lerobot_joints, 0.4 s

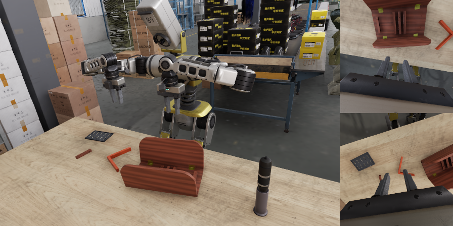R joints 96 48 -74 122 -75 105 78, 344 -165 1043, -1 1 -100, 2 100 1, 36. L joints 98 48 -76 122 -75 104 76, 344 164 1043, 0 0 -100, -2 -100 0, 35. Torso joints 392. Base. Camera 1087 664 1462, -74 -52 -43, -53 84 -10
{"right_j1.pos": 95.6, "right_j2.pos": 48.1, "right_j3.pos": -73.9, "right_j4.pos": 122.2, "right_j5.pos": -75.3, "right_j6.pos": 104.8, "right_j7.pos": 77.6, "right_grip.pos": 33, "left_j1.pos": 97.6, "left_j2.pos": 48.0, "left_j3.pos": -76.1, "left_j4.pos": 122.5, "left_j5.pos": -75.0, "left_j6.pos": 103.7, "left_j7.pos": 75.5, "left_grip.pos": 32, "t1.pos": 392.3, "forward.pos": 0.0, "left.pos": 0.0, "turn_left.pos": 0.0}

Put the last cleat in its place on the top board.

{"right_j1.pos": 93.2, "right_j2.pos": 49.2, "right_j3.pos": -79.8, "right_j4.pos": 120.3, "right_j5.pos": -81.3, "right_j6.pos": 99.8, "right_j7.pos": 71.7, "right_grip.pos": 33, "left_j1.pos": 97.3, "left_j2.pos": 48.1, "left_j3.pos": -76.4, "left_j4.pos": 122.6, "left_j5.pos": -75.5, "left_j6.pos": 103.4, "left_j7.pos": 75.5, "left_grip.pos": 32, "t1.pos": 395.3, "forward.pos": 0.0, "left.pos": 0.0, "turn_left.pos": 0.0}
